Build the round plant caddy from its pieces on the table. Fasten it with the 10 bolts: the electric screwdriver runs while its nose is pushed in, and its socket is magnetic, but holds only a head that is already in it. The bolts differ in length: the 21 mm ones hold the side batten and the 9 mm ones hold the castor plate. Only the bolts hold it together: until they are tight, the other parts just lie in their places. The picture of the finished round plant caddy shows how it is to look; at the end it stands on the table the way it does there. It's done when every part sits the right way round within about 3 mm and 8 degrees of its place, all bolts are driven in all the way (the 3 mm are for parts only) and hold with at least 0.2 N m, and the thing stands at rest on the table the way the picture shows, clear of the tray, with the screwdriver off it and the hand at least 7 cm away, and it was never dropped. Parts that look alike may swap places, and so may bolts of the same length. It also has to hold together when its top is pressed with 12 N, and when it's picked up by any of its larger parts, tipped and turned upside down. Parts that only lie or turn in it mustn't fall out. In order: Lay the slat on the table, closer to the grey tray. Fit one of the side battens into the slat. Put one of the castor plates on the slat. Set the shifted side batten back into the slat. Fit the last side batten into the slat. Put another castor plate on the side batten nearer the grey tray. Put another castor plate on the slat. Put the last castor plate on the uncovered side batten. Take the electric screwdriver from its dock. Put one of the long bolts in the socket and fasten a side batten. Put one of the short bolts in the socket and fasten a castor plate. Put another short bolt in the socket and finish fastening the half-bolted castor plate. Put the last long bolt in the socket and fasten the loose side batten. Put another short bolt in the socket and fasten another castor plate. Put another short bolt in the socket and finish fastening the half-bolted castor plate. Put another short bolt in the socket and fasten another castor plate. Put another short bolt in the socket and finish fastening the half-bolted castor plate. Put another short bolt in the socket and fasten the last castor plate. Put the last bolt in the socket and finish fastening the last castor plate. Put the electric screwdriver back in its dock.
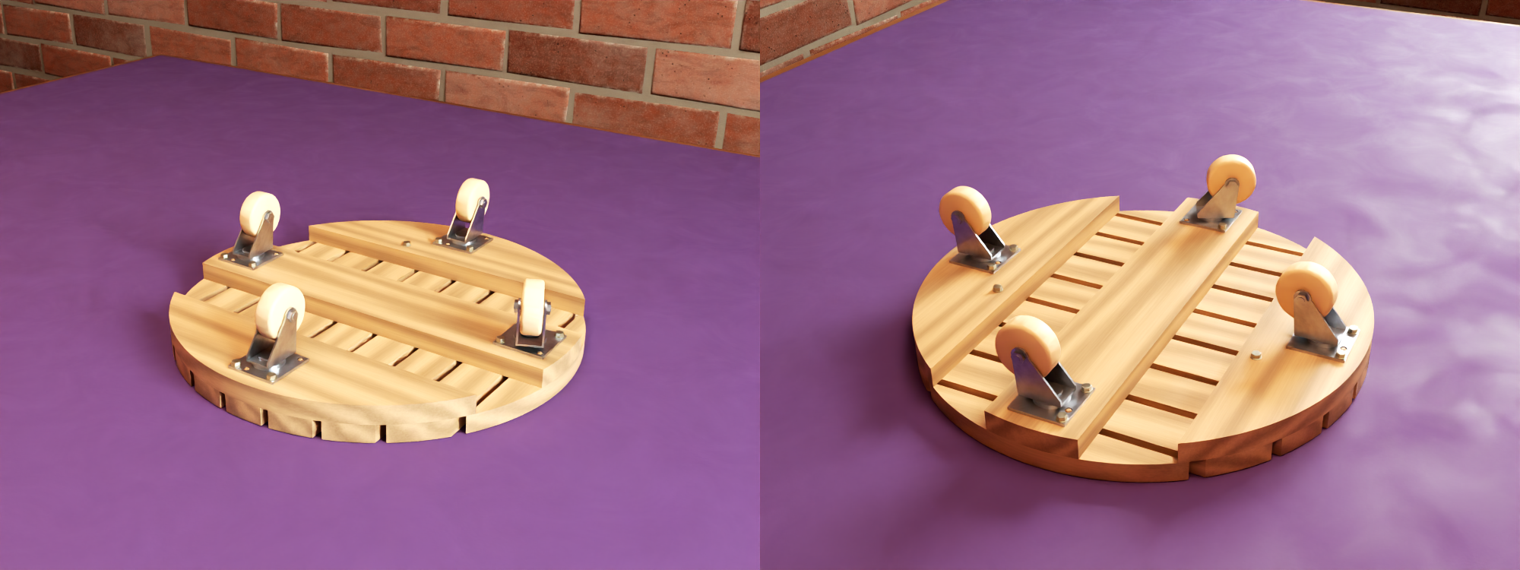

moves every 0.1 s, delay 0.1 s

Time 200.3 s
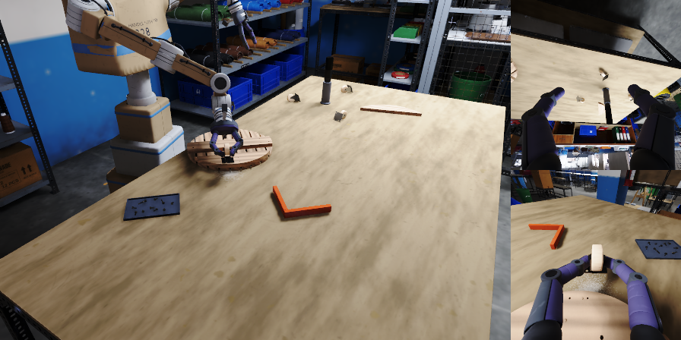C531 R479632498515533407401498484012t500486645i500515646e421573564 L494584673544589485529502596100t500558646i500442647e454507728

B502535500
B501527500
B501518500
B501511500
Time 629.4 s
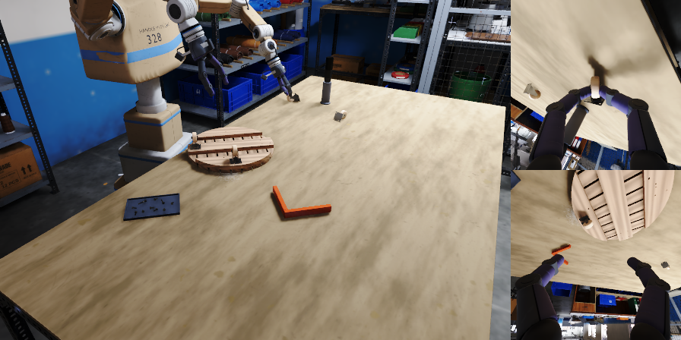C531 R471586520540591487528501596099t500442646i500558647e406507494 L539641667549583474477541588007t500511645i500488646e475548718

R504504508500495499500t500503500i500498500 L499490499
R507507512501492498500t500509501i500490501 L499484498499499500500
R511511516501490497500t500515501i500480501 L498481496498499501500e501489499
R514515522501487497500t500521499i500469498 L494481490497499503500
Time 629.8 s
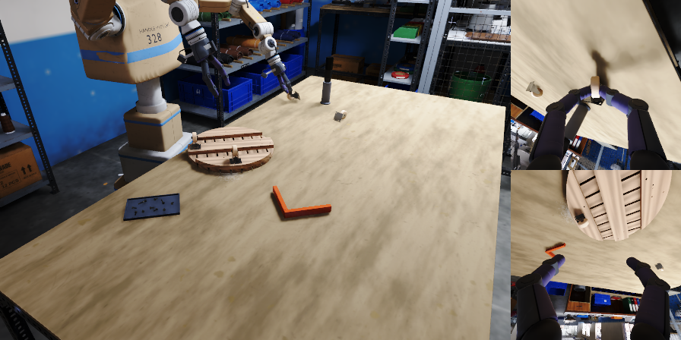C531 R474588524542590490521501598092t500446646i500555647e408508494 L539638666550583474477542588007t500511645i500488646e475546719

R516517525501484496500t500518498i500474497 L491483482495499506500
R517518526501483495500t500493500i500510500 L488489475493498509500
R517518527501482495500t500490501i500516501 L486492468490497511500
R515517527501482494500 L484496463489497512500
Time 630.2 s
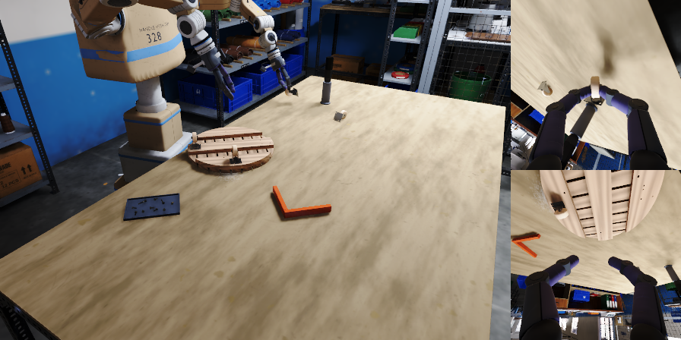C531 R482596535548588501499499600049t500463646i500529646e415514495 L535631659543585469471546584007t500511645i500488646e476542717

R514517530500482493500t500503499i500501499e512518505 L482498460488497514500
R513516530500483493500t500504500 L481499461488498514500e508506481
R512515531500483493500t500505500i500495500 L481497463489498515500
R510514531500483492500t500502500i500497500 L481494462489497515500
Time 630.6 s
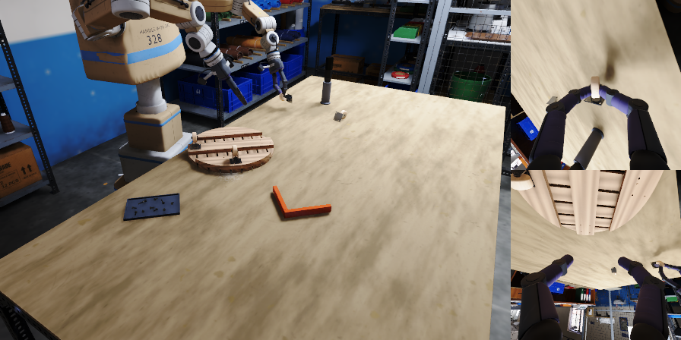C531 R489604548552584514473500596068t500458646i500542646e421521498 L528631642528585456458552574007t500511645i500488646e479545712

R508515530500483491500t500508499i500489499 L479497464490497516500
R508513530500483491500t500516498i500477496 L480493463490497516500
R507513529500484491500t500517497i500477495 L481491464491498516500
R506511529500484490500t500522494i500471491 L481489466491498516500
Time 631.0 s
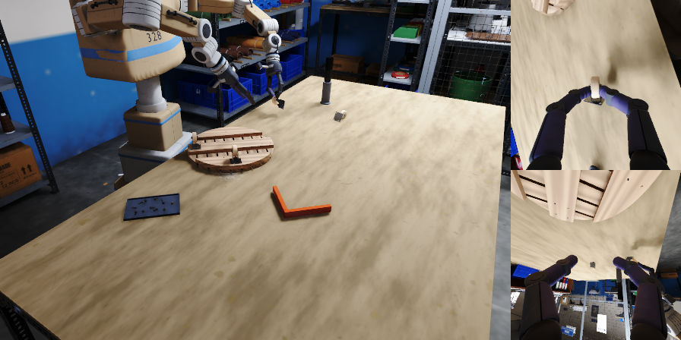C531 R494610563556578528450505586047t500467645i500530645e426529500 L519630625510582443442551563007t500511645i500488646e481548704

R506509529499484489500t500496502i500508503 L481488468492498517500
R504509529499484488500 L482487470493499517500
R503508528500485488500 L483489473494499515500
R502507526500487489500t500496501 L485491477495499512500e503505485
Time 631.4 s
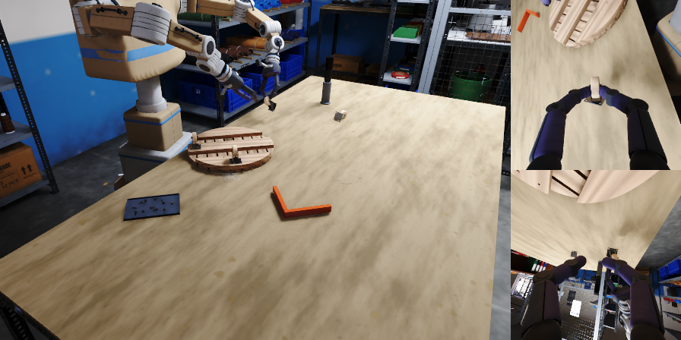C531 R497615576559570541432516572031t500474645i500522645e429539503 L511625610491575434428541556007t500511645i500488646e483552695

R502506524499488490500e507515509 L487492483496499510500
R501505520499489491500 L491494490497499507500
R501503516500492493500 L495495494497500504500
R499503511500495495500 L497499497
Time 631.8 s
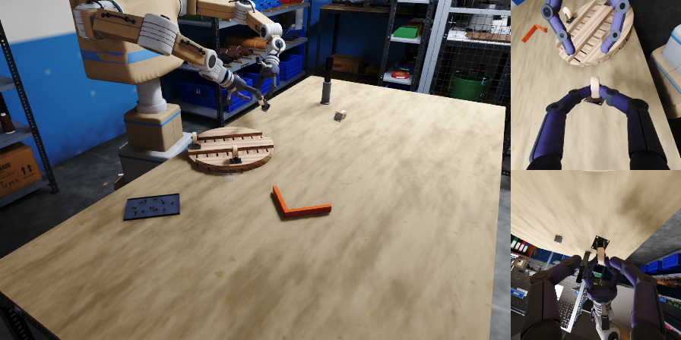C531 R498618587560561551423527558042t500470646i500529646e432545507 L506622602482568429421533552007t500511645i500488646e483553691

R499501506500497497500 L498498499
hold
R499499501
hold
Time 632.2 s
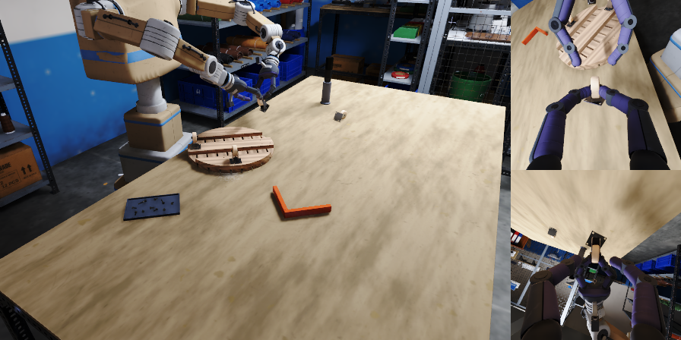C531 R498619591560559554422531554043t500470646i500529646e432548508 L506622601480567429421532552007t500511645i500488646e483554691

hold
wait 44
R499499500
R501501501500500499500
R503503503
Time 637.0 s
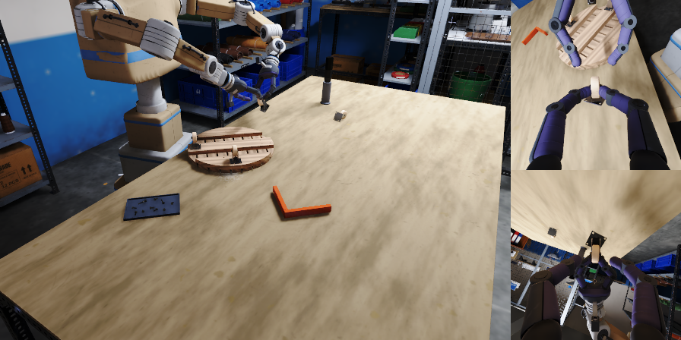C531 R498619591560558554422531554043t500470646i500529646e432548508 L506622601480567429421532552007t500511645i500488646e483554691

R505505505
R507507507501500499500
R509509508
R510510508
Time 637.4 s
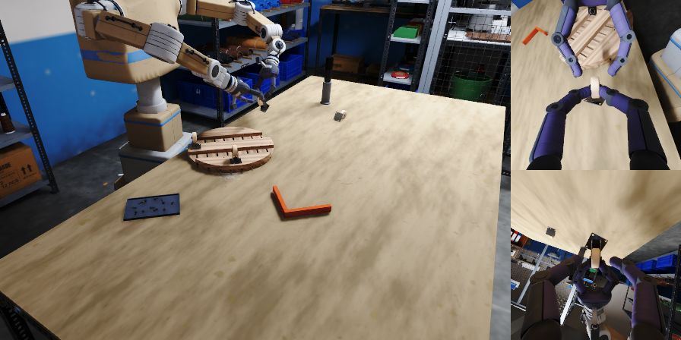C531 R501623594561557555422531554043t500470646i500529646e434551511 L506622601480567429421532552007t500511645i500488646e483554691

R508509507
R506507506
R504505506
R503503504
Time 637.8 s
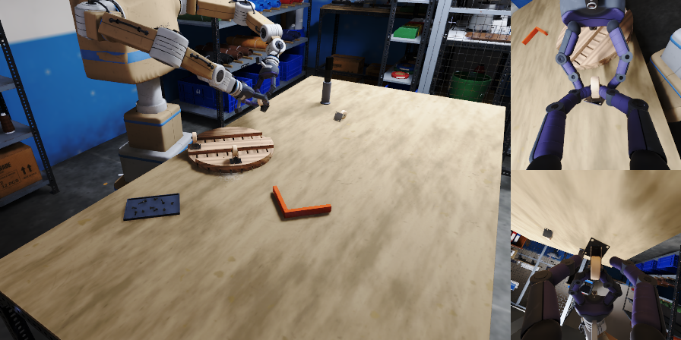C531 R505627597561557555422531554043t500470646i500529646e436555516 L506622602480567429421532552007t500511645i500488646e483554691

R502501503501500500500
R501500501
hold
R499498500
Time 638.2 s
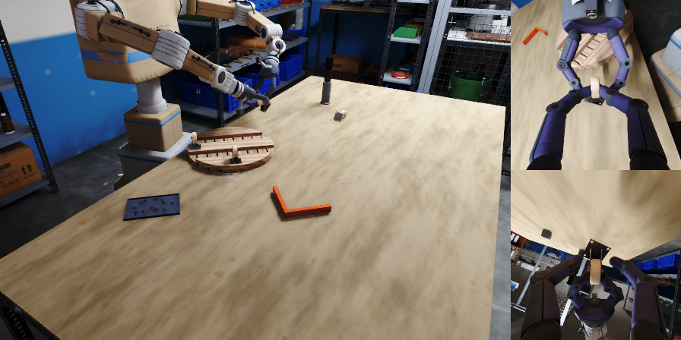C531 R506628598561557555422530554043t500470646i500529646e436557517 L506622602480567429421532552007t500511645i500488646e483554691

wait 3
Rt500505500i500495500
hold
Rt500506500i500495500
Rt500505500i500495500
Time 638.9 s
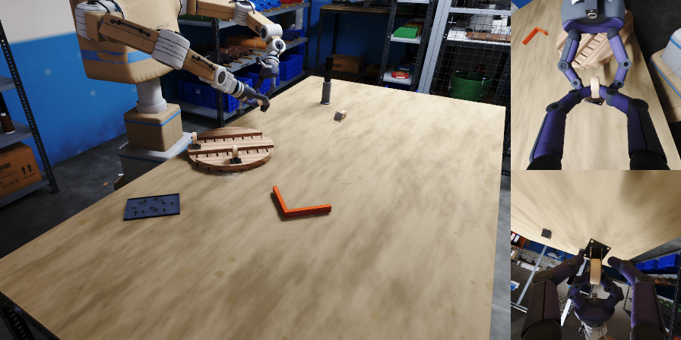C531 R506628598561557555422531554034t500474646i500525646e436557518 L506622602480567429421532552007t500511645i500488646e483554691

Rt500505500i500495500
Rt500505500i500495500
Rt500505500i500495500
Rt500505500i500495500
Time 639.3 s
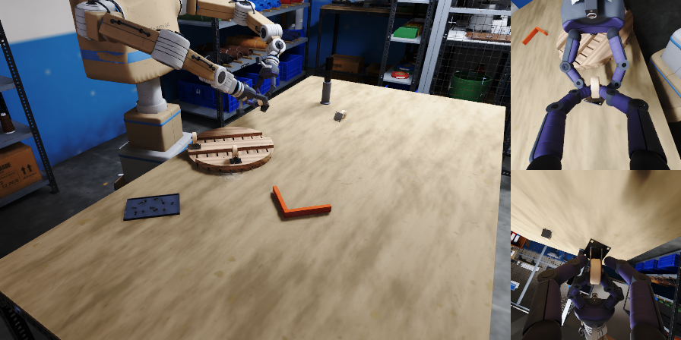C531 R506628598561557555422531554022t500481646i500520646e436557517 L506622602480567429421532552007t500511645i500488646e483554691

Rt500505500i500495500
Rt500501500i500498500
Rt500507497i500490496
Rt500516493i500478490
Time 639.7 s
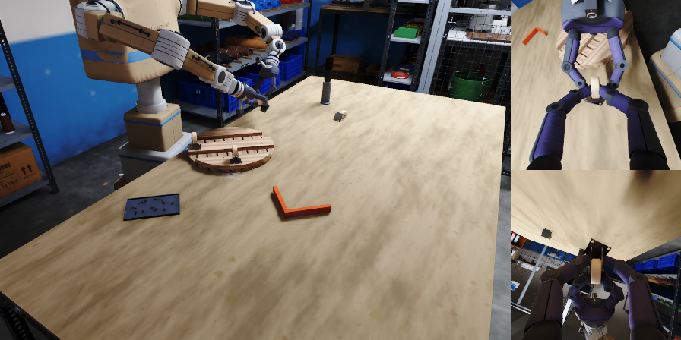C531 R506628598561557555422531554017t500483647i500517647e436557517 L506622602480567429421532552007t500511645i500488646e483554691

Rt500523488i500468482
Rt500522489i500469483
Rt500522489
Ri500469484
hold
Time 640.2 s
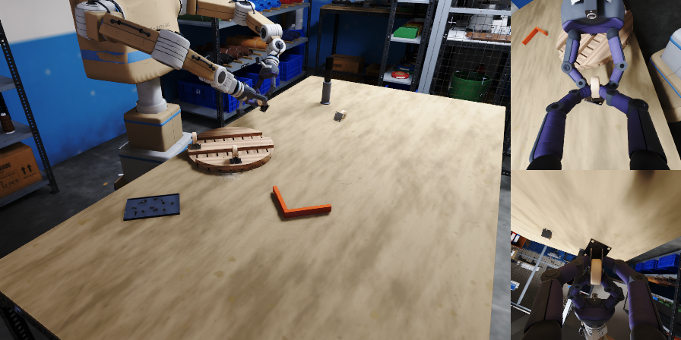C531 R506628598561557555422530554014t500485645i500516646e436557518 L506622602480567429421532552008t500512645i500488646e483554691

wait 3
Lt500486494i500520491
Lt500497499i500505499
Lt500502500i500499500
Lt500503500i500497500
Lt500506500i500494500
Lt500515500i500485500
Li500488500
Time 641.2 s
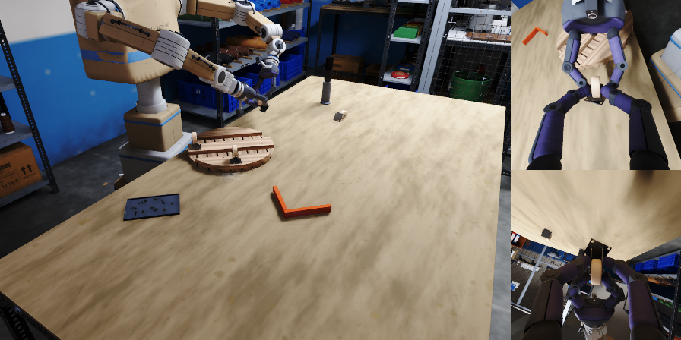C531 R506628598561557555422530554014t500485645i500516646e436557518 L506622602480567429421532552018t500518646i500483646e483554691

Lt500508500
Li500497500
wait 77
Rt500521490 L499498501
L500497502
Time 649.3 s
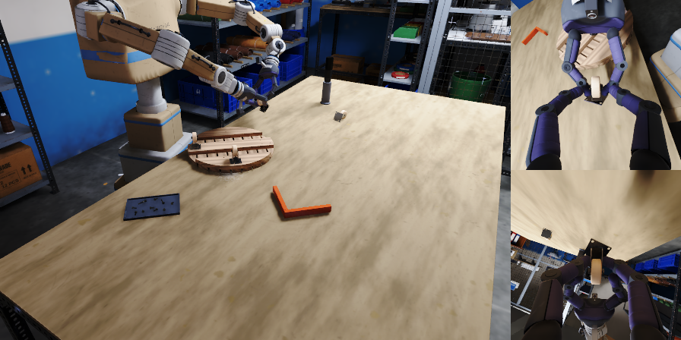C531 R506628598561557555422531554014t500485645i500516646e436557518 L506622602480567429421532552040t500529646i500473646e483554691

L500494505
L501490510
L503487514501500499500i500499500
R498498499 L505484518501501498500
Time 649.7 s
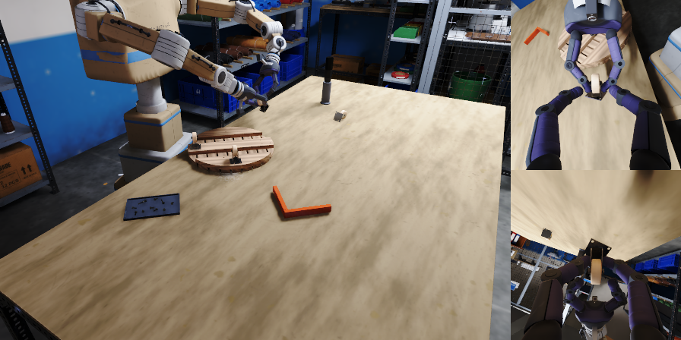C531 R506628598561557555422530554014t500485645i500516646e436557518 L507619605481567429421533552040t500529646i500473646e483553693

R496497498 L505481521501502495500t500503500i500496500
R494494495 L504481523503504491500
R493492491500502502500e499491493 L503482524505507485500t500508500i500492500
R493491486501505506500 L502484522508509480500
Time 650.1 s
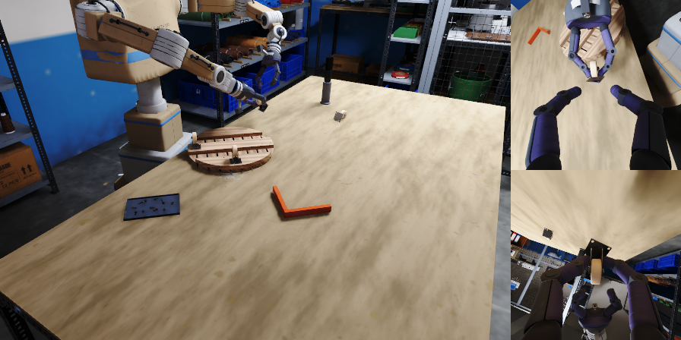C531 R505627596561557555422530555014t500485645i500516646e436556516 L510612615486572432428539557046t500531646i500469646e483546700

R495491481503509510500 L501485521510511476500t500510500i500490500
R497492478504514514500 L500486521511514474500t500508500i500491500
R498495474504518518500 L500485522513516473500t500509500i500491500e495470505
R501496471505522521500 L501483523515516473500t500509500i500491500
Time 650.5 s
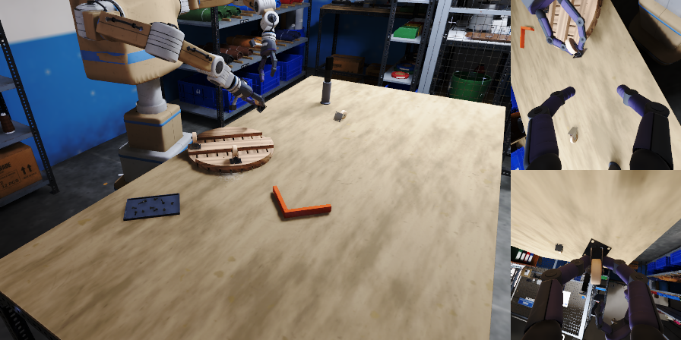C531 R504624587559565547429514569014t500485645i500516646e434551511 L511606625503583445457551575067t500542646i500459646e480536707

R503498468506526523500 L500480525517517474500t500508500i500491500
R502501467505528523500 L498477527519518476500t500508500i500491500
R501501466504529522500e506489509 L496474528520518478500t500508500i500491500
R501501466503530521500 L494473528521517480500t500506500
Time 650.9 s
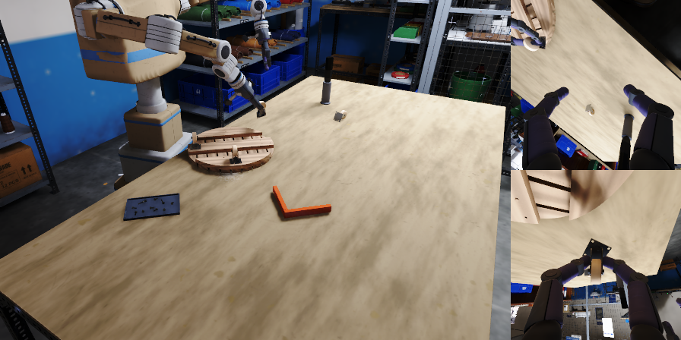C531 R505626572550581532460488591014t500485645i500516646e434545511 L512598637525590463498538592088t500553646i500448647e477522710

R501500465502532519500 L494474527520515482500t500504500i500495500
R500500464501533517500 L495477523517512486500
R499500463500534516500 L496482518513510490500
R498500464498534515500 L496487512510507494500e494486495
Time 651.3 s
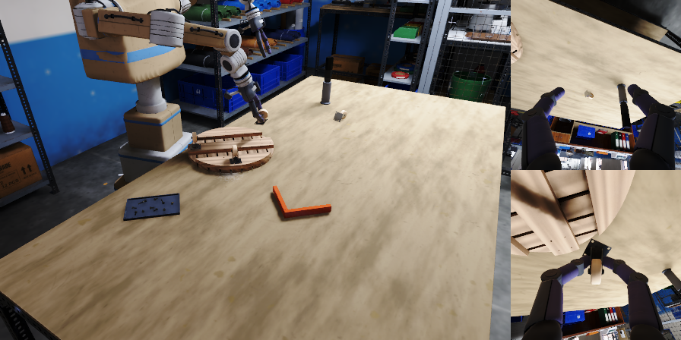C531 R505627555536592513512481597014t500485645i500516646e437542514 L510587648541589480525510596099t500558646i500442647e472511710

R497501466497534513500 L497492506506503497500
R496502466496533511500 L498496502
R496502468495531509500 L498498500501500500500
R497502474495526507500 L498499500
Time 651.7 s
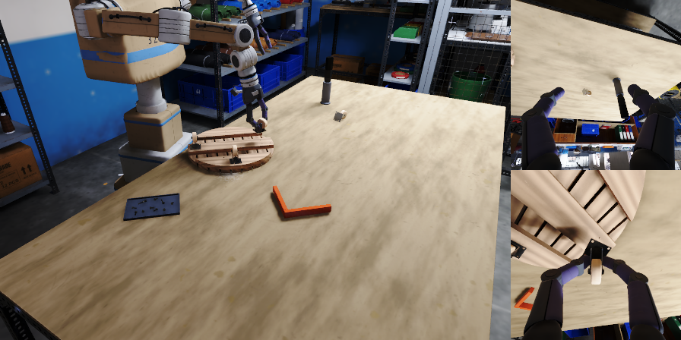C531 R503628539520598495561491579014t500485645i500516646e440542522 L510585651544588485530502595099t500558646i500442647e470507710

R497502481496520505500
R497501487497513503500
R498499491498508501500e504501517
hold
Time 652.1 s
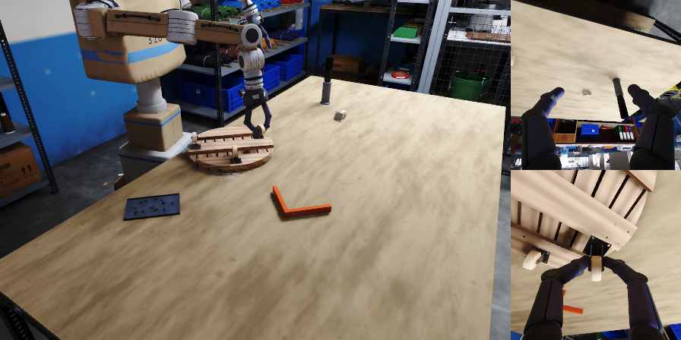C531 R502630531511598486580500560013t500486645i500515646e443544533 L510585651544589485530501595099t500558646i500442647e470507709

R497498499499500500500
R497499500
hold
hold
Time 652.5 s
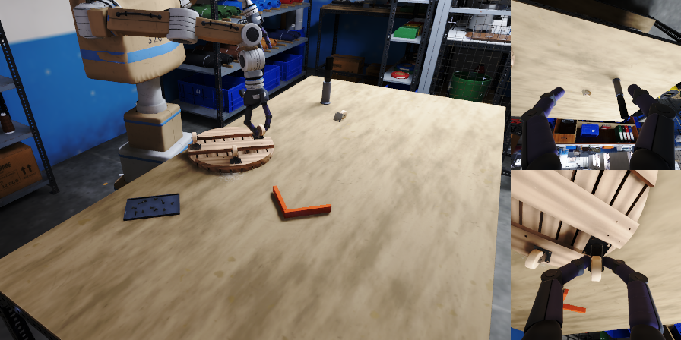C531 R502629530510598485581500559013t500486645i500515646e444544535 L510585651544589485530502595099t500558646i500442647e470507709

hold
B501502500
B503511500
B506523500
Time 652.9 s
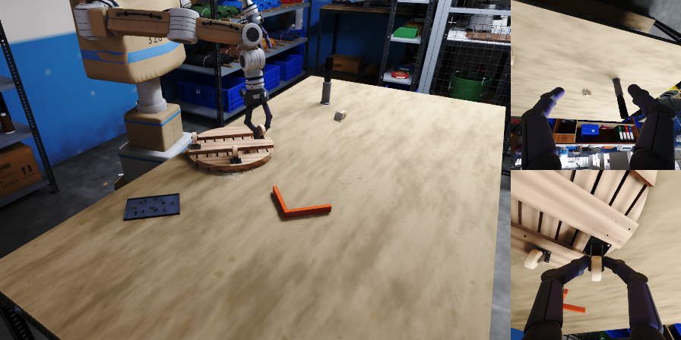C531 R503629531511598485581500559013t500486645i500515646e444544535 L510585651544589485530501595099t500558646i500442647e470507710

B508529500
B507525500
B503513500
hold
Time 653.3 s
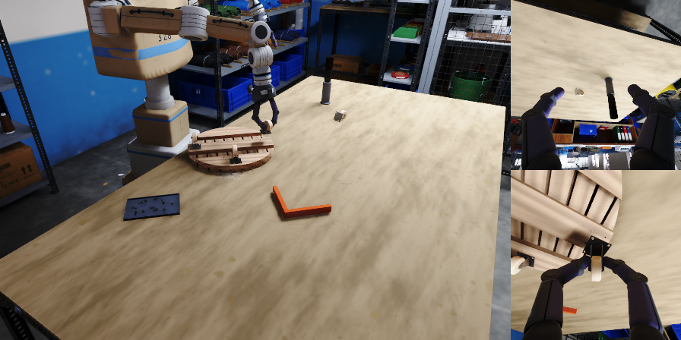C531 R509629542510598485581501559013t500486645i500515646e450544545 L517586662544589484530502595099t500558646i500442647e476507719

hold
hold
hold
hold
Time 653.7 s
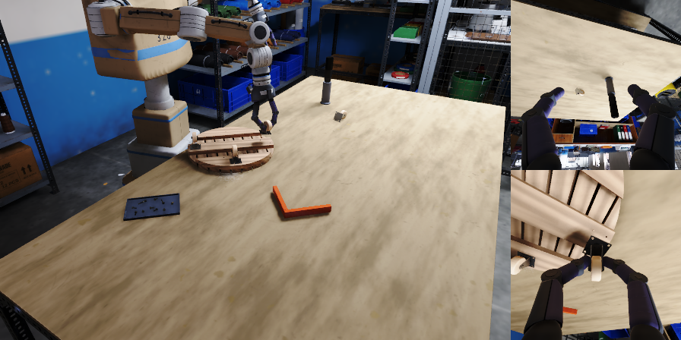C531 R508629540511598485581500559013t500486645i500515646e450544545 L516585661544589485530501595099t500558646i500442647e476507719

hold
hold
hold
hold
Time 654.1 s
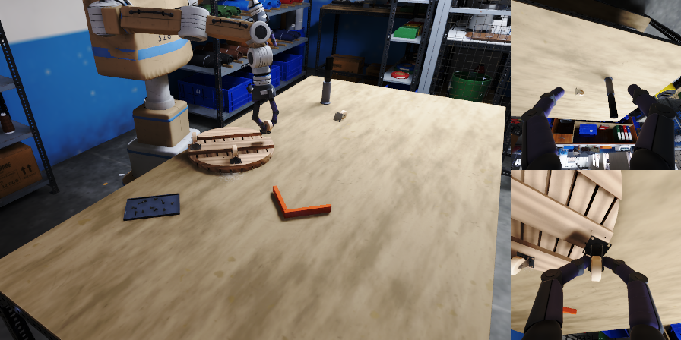C531 R508629541510598485581500559013t500486645i500515646e450544545 L516585661544589485530502595099t500558646i500442647e476507720

hold
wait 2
R497500499
R497503499
R497506499
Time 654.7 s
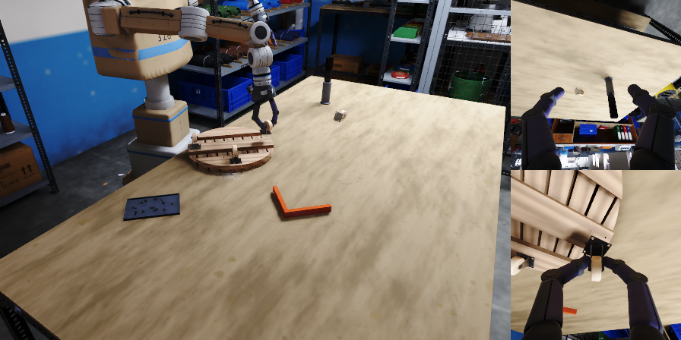C531 R509630541510598485581500559013t500486645i500515646e450544545 L516585661544589485530502595099t500558646i500442647e476507720

R496507499
R496508499500500499500
R496509499
R496508500
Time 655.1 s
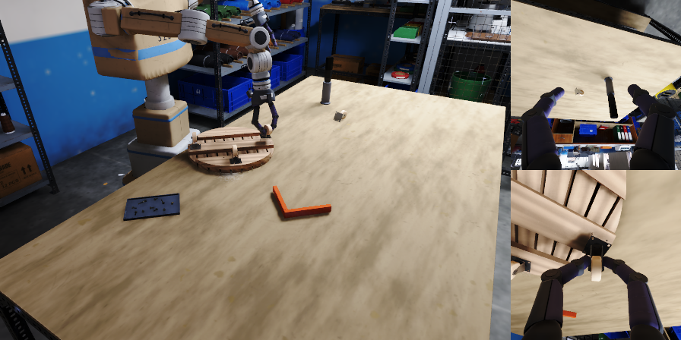C531 R508634540511598485581500559013t500486645i500515646e450546545 L516585661544589485530502595099t500558646i500442647e476507720

R497505500
R497503500
hold
hold
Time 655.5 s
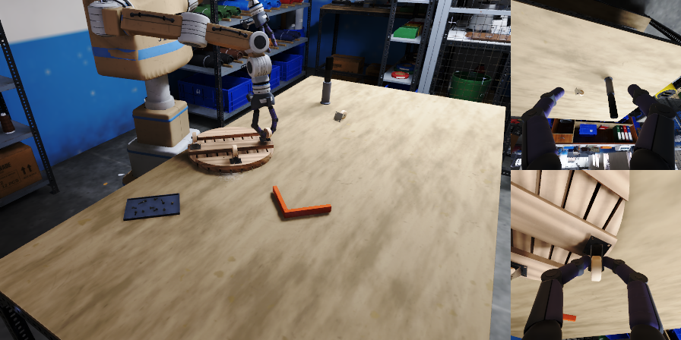C531 R508637540511598485581500559013t500486645i500515646e450548545 L516585661544589485530502595099t500558646i500442647e476507720

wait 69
R498499499499500499500
R498500499498500499500
R497501500497500498500
R497501500
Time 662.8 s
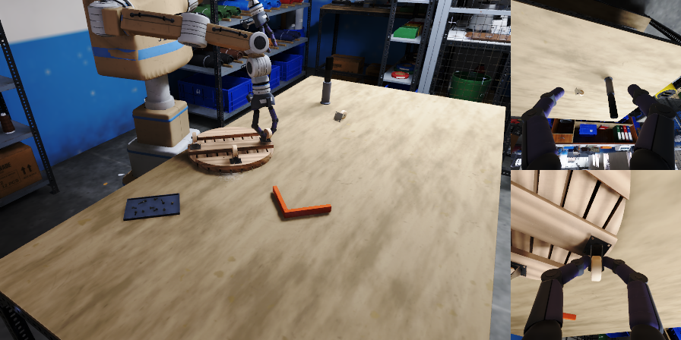C531 R508637540512598484581500559013t500486645i500515646e450549546 L516585661544589485530502595099t500558646i500442647e476507720

R497501499499500499500
R497501499
R497501499
hold
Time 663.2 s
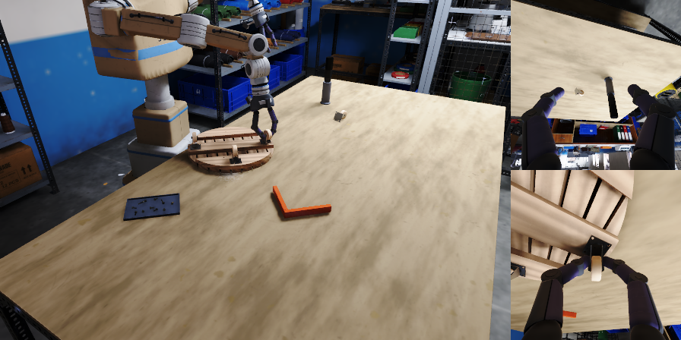C531 R508638540513597481581500559013t500486645i500515646e449549544 L516585661544589485530502595099t500558646i500442647e476507720

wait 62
Rt500518492i500473487
Rt500508497i500488496
Rt500499500i500501500
Rt500497500i500503500
Rt500496500i500504500
Rt500492500i500507500
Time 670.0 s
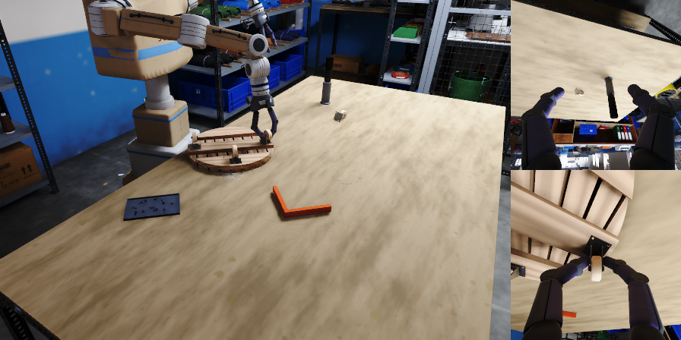C531 R508638540514597481581500559017t500483646i500517646e449549545 L516585661544589485530502595099t500558646i500442647e476507720

Ri500507500
Ri500504500
hold
hold
